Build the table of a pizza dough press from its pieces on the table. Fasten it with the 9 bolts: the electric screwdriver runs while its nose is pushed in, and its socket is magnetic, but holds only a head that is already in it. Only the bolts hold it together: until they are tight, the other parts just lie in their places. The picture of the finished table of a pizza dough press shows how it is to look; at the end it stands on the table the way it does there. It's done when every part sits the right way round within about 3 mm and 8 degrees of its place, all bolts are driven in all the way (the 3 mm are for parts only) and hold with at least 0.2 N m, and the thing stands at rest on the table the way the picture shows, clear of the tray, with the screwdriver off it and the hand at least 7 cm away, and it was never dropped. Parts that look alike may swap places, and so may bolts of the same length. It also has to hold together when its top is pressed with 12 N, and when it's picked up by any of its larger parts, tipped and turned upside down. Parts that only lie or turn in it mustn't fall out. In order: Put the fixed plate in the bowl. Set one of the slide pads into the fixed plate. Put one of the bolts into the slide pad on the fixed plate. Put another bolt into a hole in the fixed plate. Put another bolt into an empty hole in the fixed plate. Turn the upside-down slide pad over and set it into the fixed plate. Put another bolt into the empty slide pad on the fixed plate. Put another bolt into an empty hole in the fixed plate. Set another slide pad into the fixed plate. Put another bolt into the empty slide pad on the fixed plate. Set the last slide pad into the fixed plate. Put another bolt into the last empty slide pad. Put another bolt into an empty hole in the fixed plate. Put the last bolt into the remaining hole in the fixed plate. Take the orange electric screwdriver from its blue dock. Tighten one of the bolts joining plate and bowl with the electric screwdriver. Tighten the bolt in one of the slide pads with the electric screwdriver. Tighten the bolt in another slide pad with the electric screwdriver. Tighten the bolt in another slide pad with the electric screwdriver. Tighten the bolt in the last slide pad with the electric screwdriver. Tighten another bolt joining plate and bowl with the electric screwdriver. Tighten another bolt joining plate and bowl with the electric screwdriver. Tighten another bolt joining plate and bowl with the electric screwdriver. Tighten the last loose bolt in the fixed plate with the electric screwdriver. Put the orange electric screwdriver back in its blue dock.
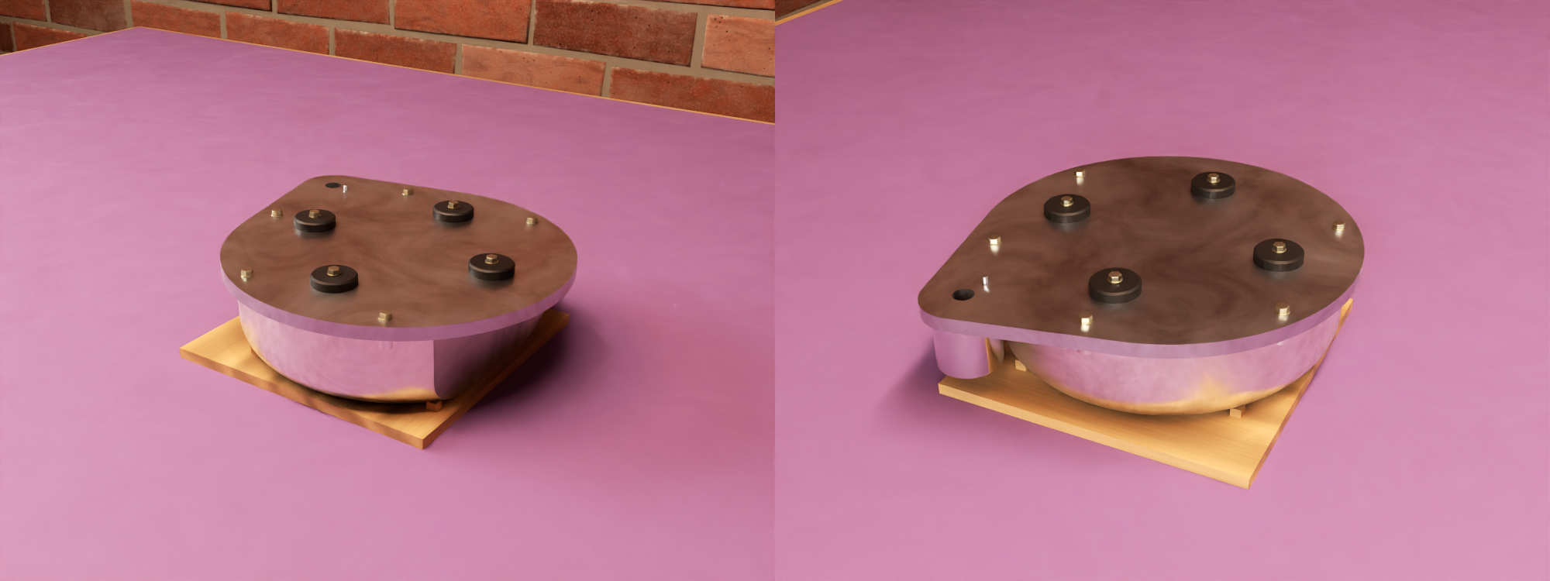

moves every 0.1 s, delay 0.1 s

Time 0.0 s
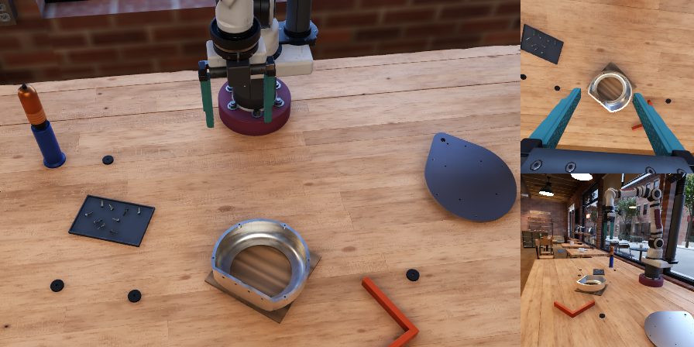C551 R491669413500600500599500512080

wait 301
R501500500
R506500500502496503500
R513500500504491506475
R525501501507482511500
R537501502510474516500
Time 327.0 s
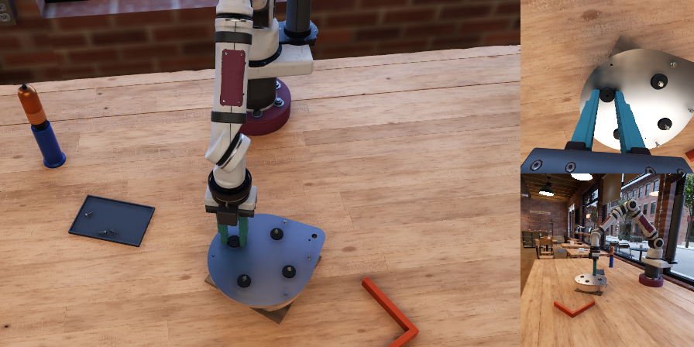C551 R487728394500600500599500487023

R500501500500500500514
R500500500500500500509
hold
hold
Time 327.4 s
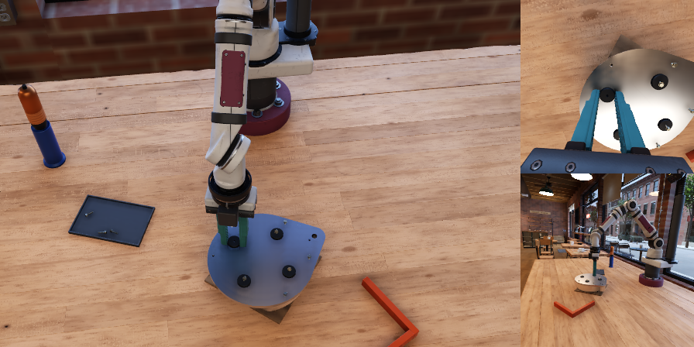C551 R488728394500600500599500487024

hold
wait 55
R500498500
R499494500500501500500
R497490501500506500500
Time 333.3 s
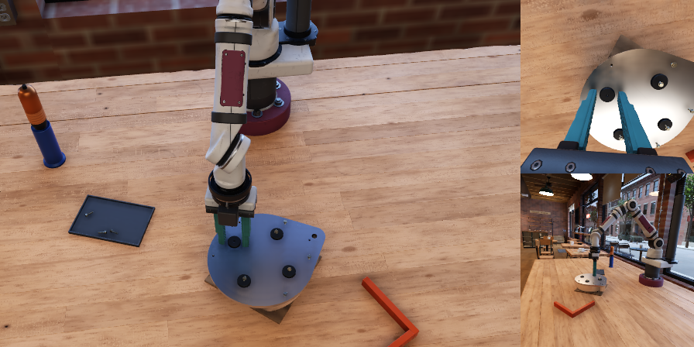C551 R487728394500600500599500486032

R493486502501514500500
R487486504501524500482
R481490504501533500500
R476494506502539500500
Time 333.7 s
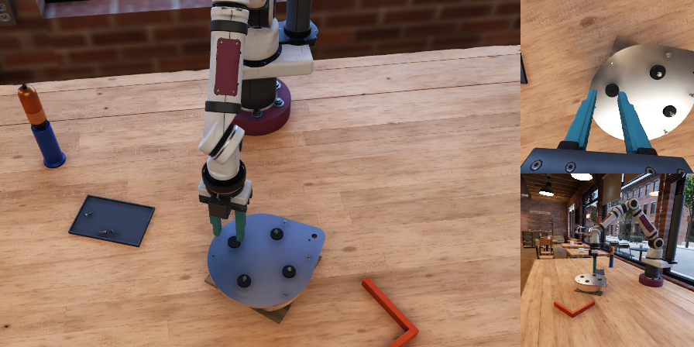C551 R484722395500600501592500461025

R475496507502540501500
R474497507502540501500
R472498507502541501500
R470498508502542501500
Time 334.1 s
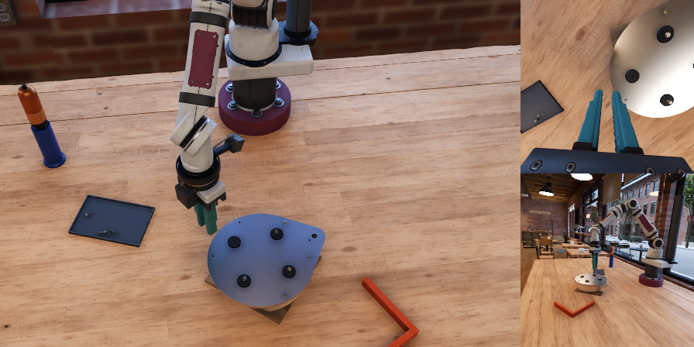C551 R473721398501600503555502417014

R470499509502542501500
R469500510503542501500
R468500510503542502500
R468500511503542502500
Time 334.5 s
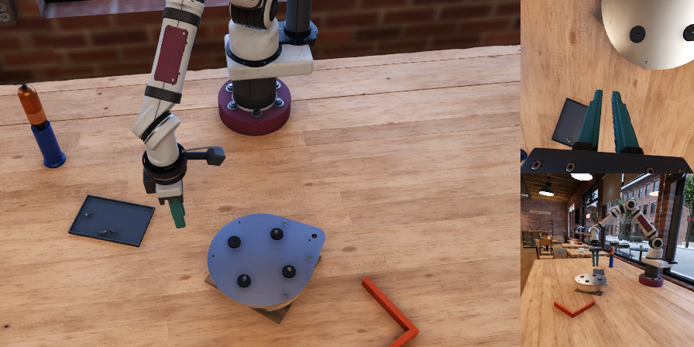C551 R460720402503600506496506400014

R469500510503542502500
R470501510503543503500
R470501511503543503500
R470501512503542503500
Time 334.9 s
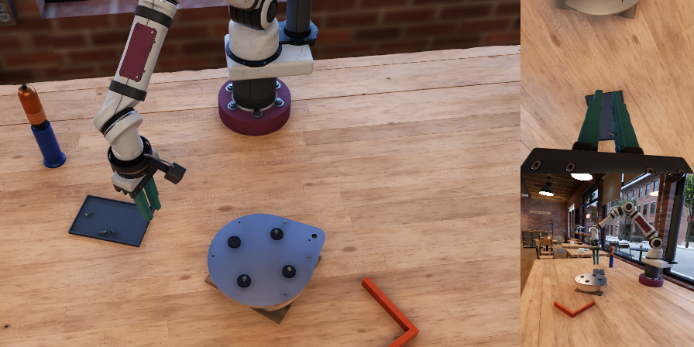C551 R447720406505600508438509422014

R470501512503542503500
R469501512503542503500
R468503512503542502500
R469504513504541502500
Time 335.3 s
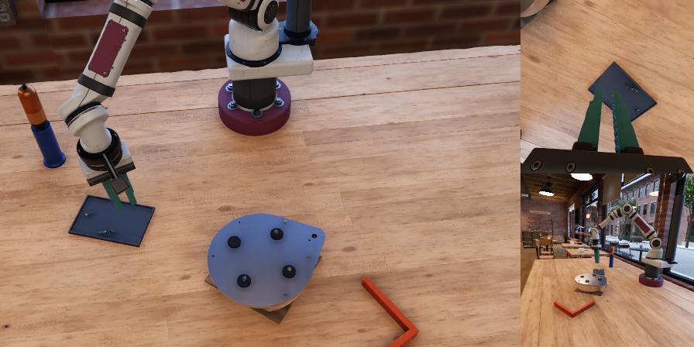C551 R434721411508599509404510473014

R472507512504540503500
R474510511504540503500
R474516511504540503500
R476522511504540503500
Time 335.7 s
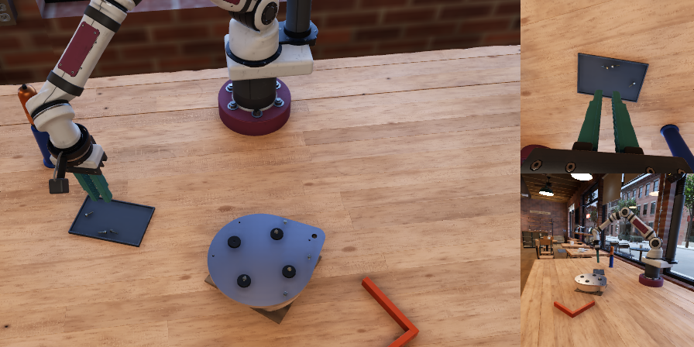C551 R422724416511599509406507532014

R478528510504538503500
R482529508503530502500
R489526505502519502500
R495518502501510502500
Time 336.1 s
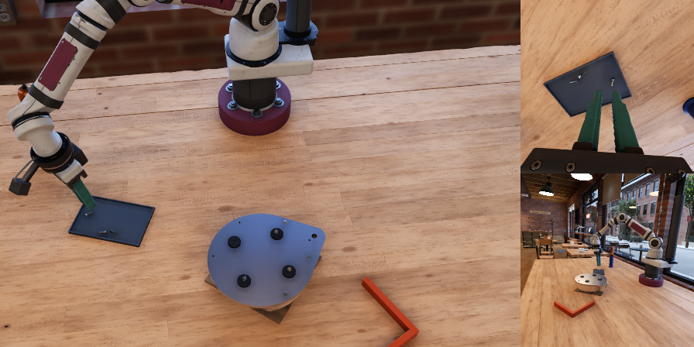C551 R413736420513599509432502573014

R498508500
hold
hold
hold
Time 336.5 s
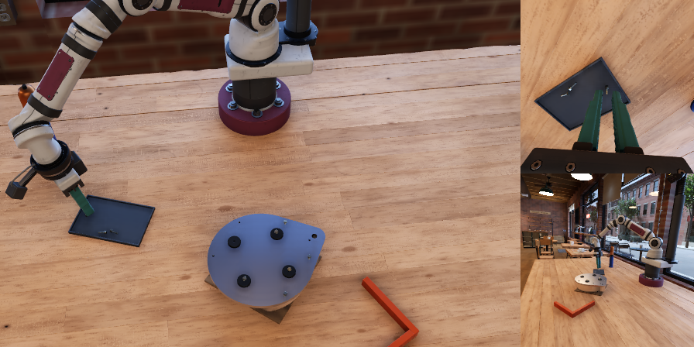C551 R412739420512599509436501577014

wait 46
R500501500500500500496
R501503500500498500500
R501506500500496500500
R501507500
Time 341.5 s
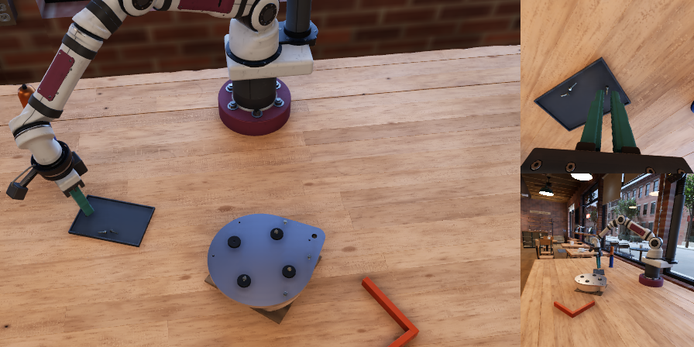C551 R413740420512599509434501576010

R500506500
R500505500
R500505500
R500504500
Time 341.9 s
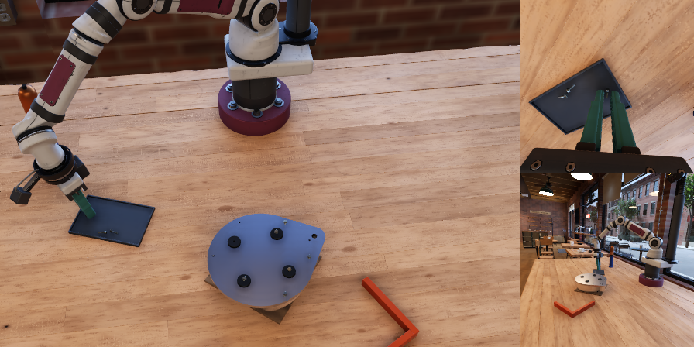C551 R413742420512599509433501574010

R500503500
hold
hold
R500500500500499500497
hold
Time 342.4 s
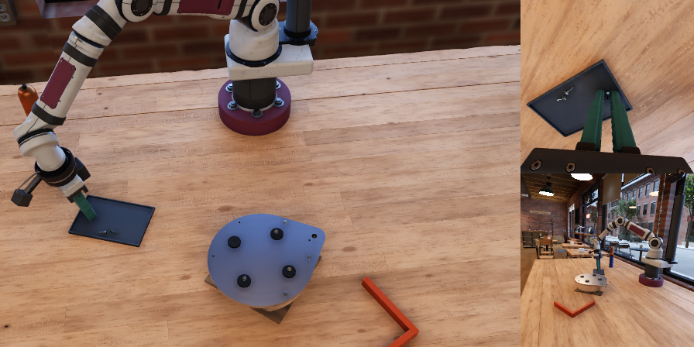C551 R413743420512599509433501574010

hold
hold
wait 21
R501499500
R503499500
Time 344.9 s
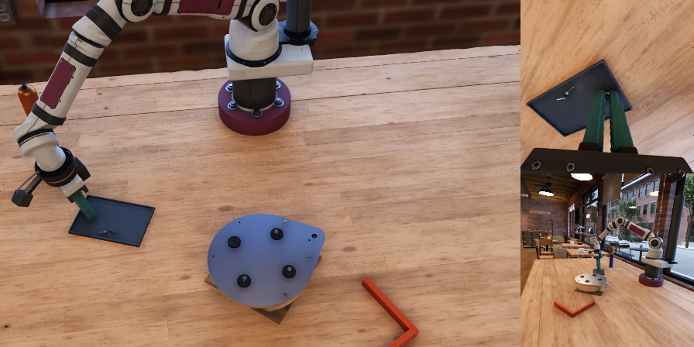C551 R413743420512599509433501574007

R505499501
R506500502
R504501501
hold
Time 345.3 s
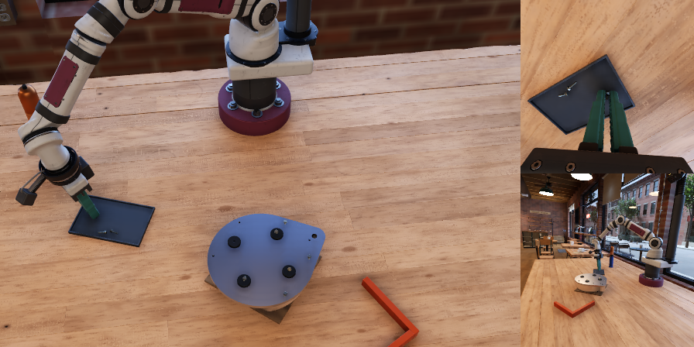C551 R415743421511599509433501574007

hold
R500500500500500500504
hold
hold
hold
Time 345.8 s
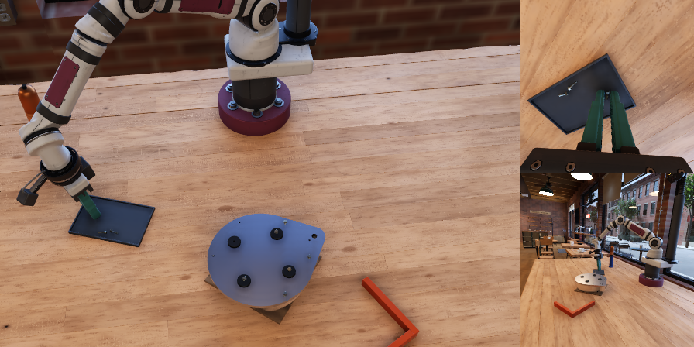C551 R415743421512599510433501574011

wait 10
R500498500
R499496499500500500504
R497494498
R496494497
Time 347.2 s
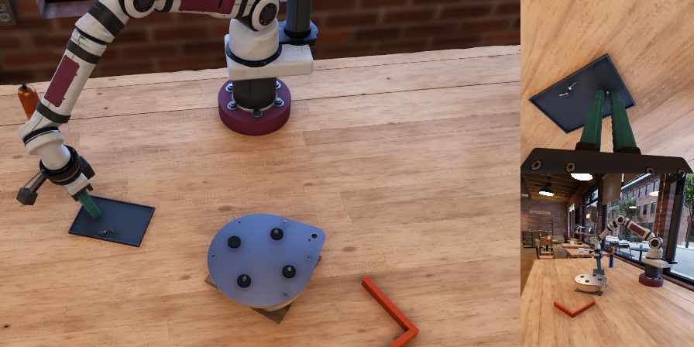C551 R415742421512599509433501574011

R496496496
R496499497
R498500498
hold
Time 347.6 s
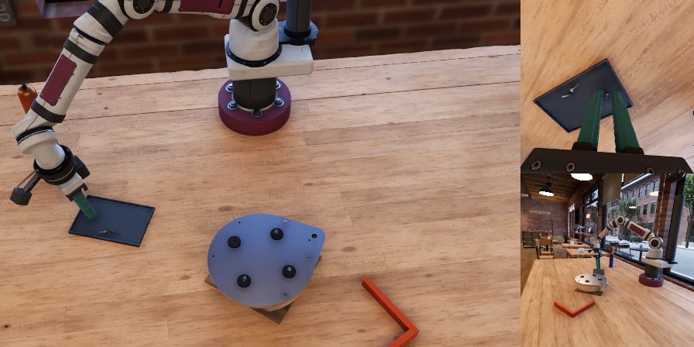C551 R413741419512599510433501574015

hold
hold
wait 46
R500500500500500500496
R500502501
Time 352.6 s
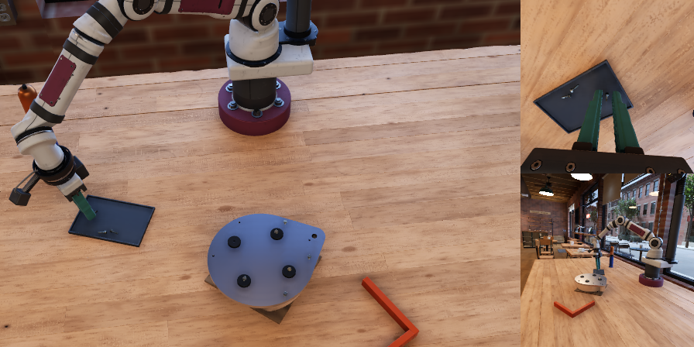C551 R413741419512599509433501574011

R501504501
R501505500
R501505500
R500505500
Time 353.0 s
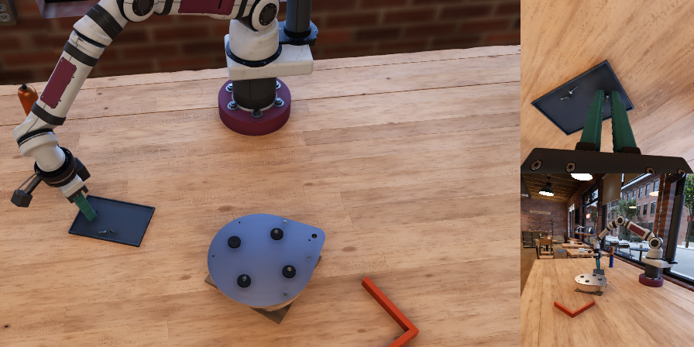C551 R413742419512599509433501574011

hold
hold
R500501500500500500497
hold
hold
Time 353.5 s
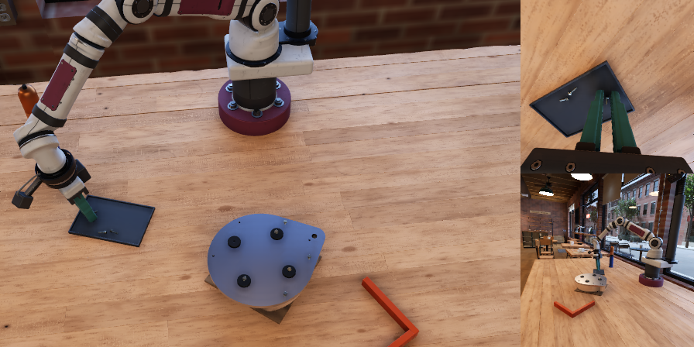C551 R413743419512599510433501574008

R500501500500500500497
hold
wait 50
R500499500
R501495499
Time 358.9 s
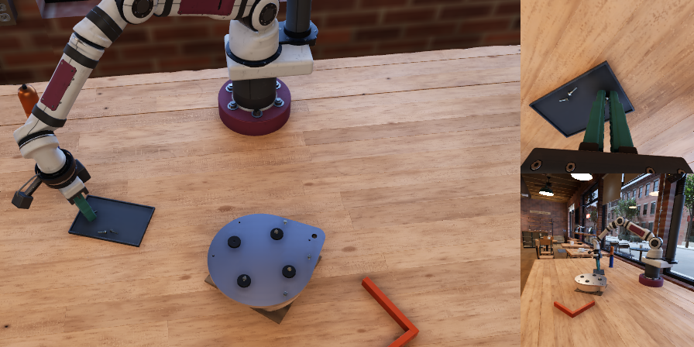C551 R413743419512599510433501574006

R502487499500498499500
R505474498499495496500
R510464495498490493500
R518458491496483488500
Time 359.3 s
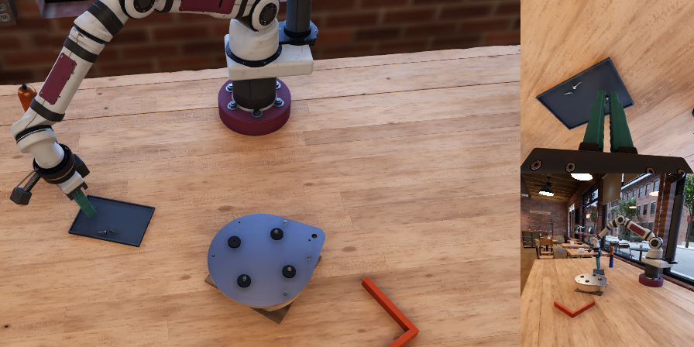C551 R415736418514599509429504570006

R526458489493477483500
R531465487490474481500
R535474486487472480500
R538484485485471479500
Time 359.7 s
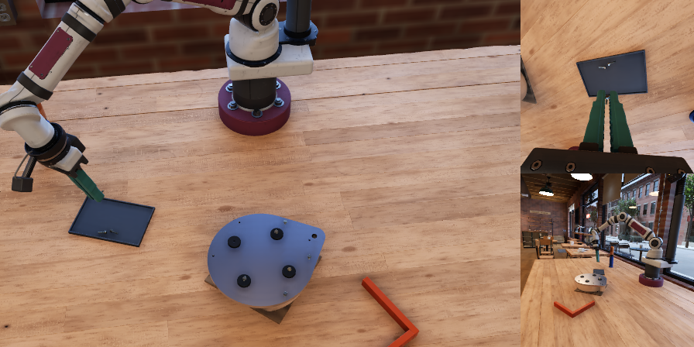C551 R426720414533594506414528542006

R541492485482471479500
R545497484478472479500
R547499483475473479500
R546499484473476481500
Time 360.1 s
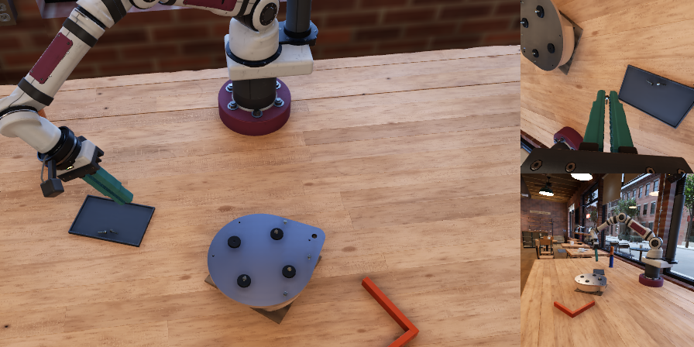C551 R441716408554584501416554500006

R544499485471478482500
R544500486469480484500
R544501487468483485500
R544501487466485487500
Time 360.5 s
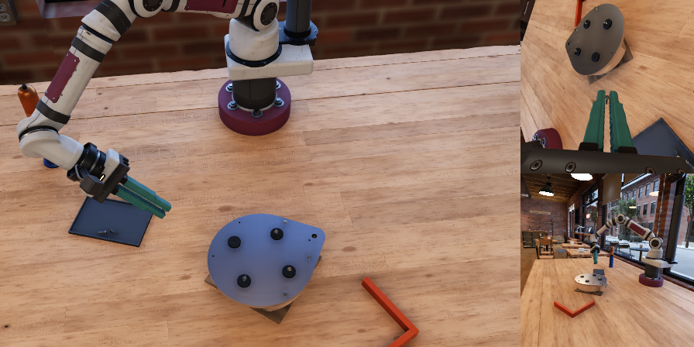C551 R462716401576564490442560445006

R543501488465487489500
R541502489464490490500
R537504490464493492500
R531506492466495494500
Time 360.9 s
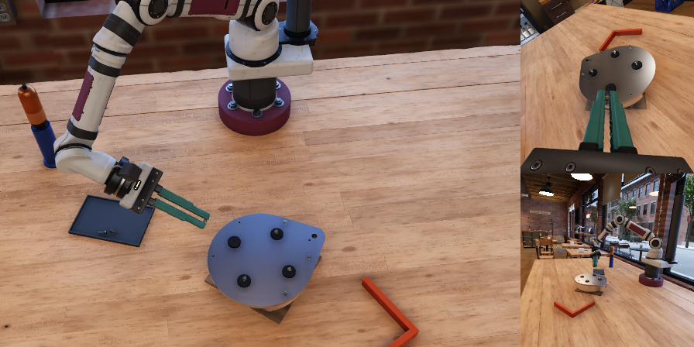C551 R480717396587544477462531413006

R524508494472497496500
R514508497482499497500
R507506499491499499500
R502503500
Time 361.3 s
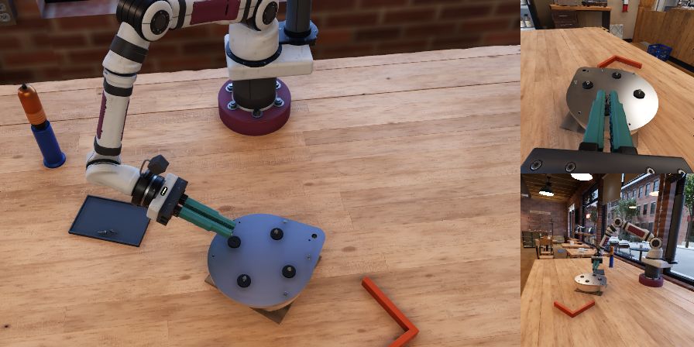C551 R488720394590530468466501406006

R501501500500500500500
hold
hold
hold
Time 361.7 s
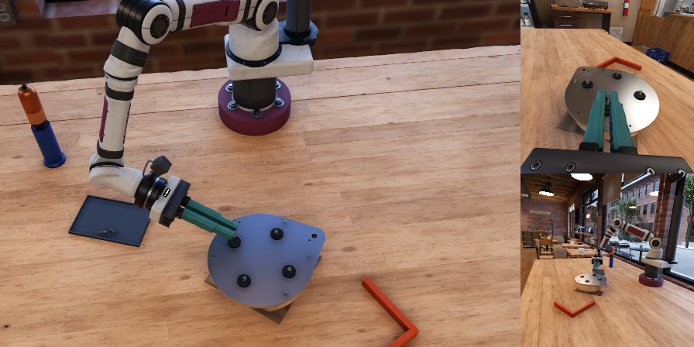C551 R488720394590529468466500406006

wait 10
R499502500
R499505500
R499505500
R500504500
R500503500
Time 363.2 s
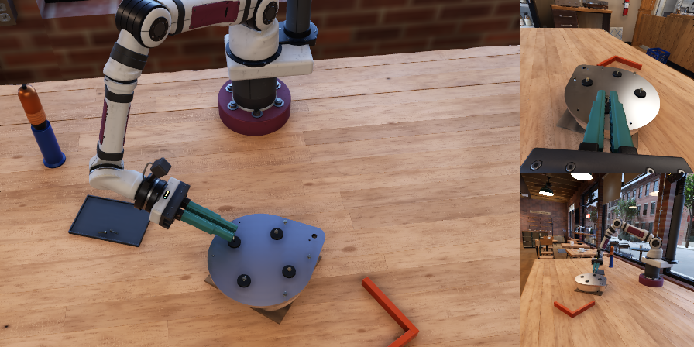C551 R488722394590529468466500406006

R501502500
hold
R500501500
hold
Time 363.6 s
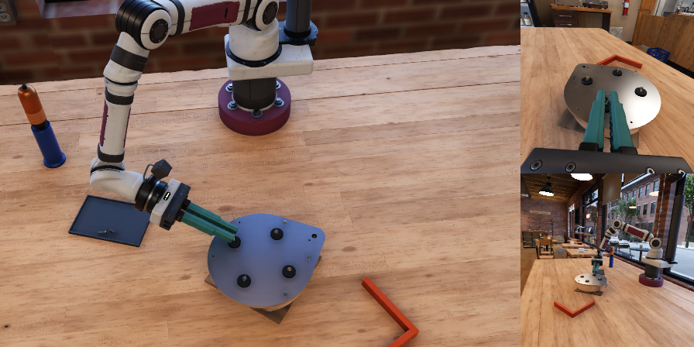C551 R488723394590529468466500406006

R500500500
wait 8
R500501500
hold
R500501500
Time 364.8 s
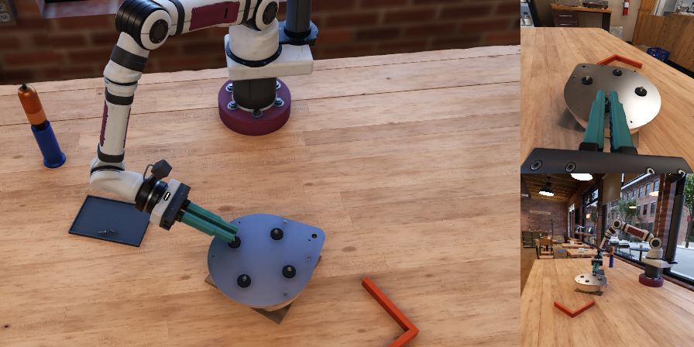C551 R488723394590529468466500406006

R500502500
hold
R500502500
hold
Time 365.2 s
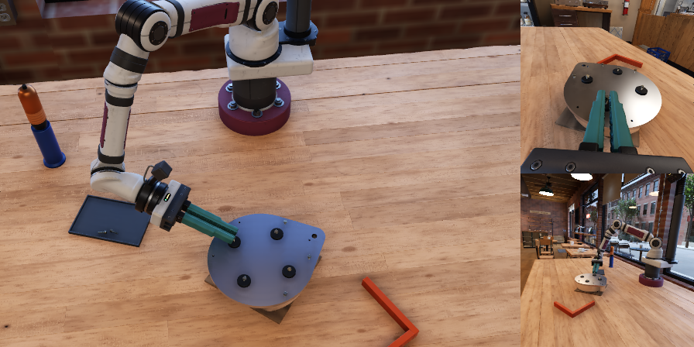C551 R488724394590529468466500406006

hold
hold
hold
hold
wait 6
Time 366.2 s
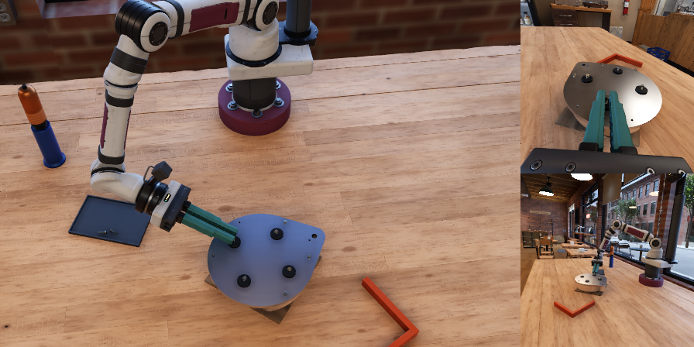C551 R488724394590529468466500406006

R500501500498500500500
R500502500496500501500
R500502500
R500503501498500500500
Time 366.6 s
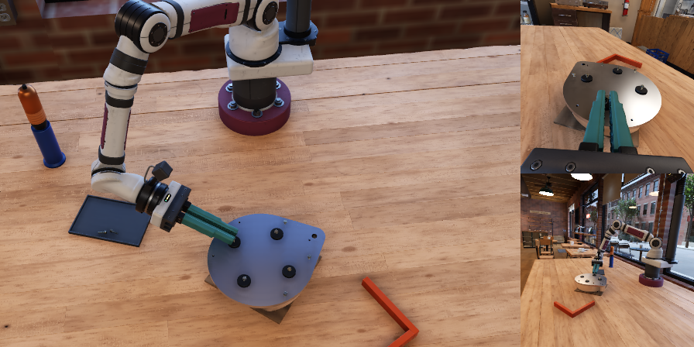C551 R488724394590529467466496406006

hold
R500502500500500500500
hold
R500501500
